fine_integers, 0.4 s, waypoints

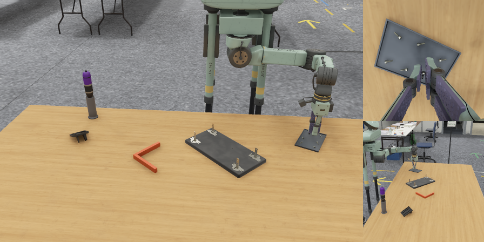R 580 314 43, 0 0 -100, -100 6 0, 6. Base. Camera 1841 -113 788, -86 -9 -50, -10 99 -1
57965,31436,4323,21569,-22817,-25,581,0,0,0

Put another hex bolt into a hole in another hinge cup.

60257,17374,9794,16275,-26817,-37,0,5,-12,-1
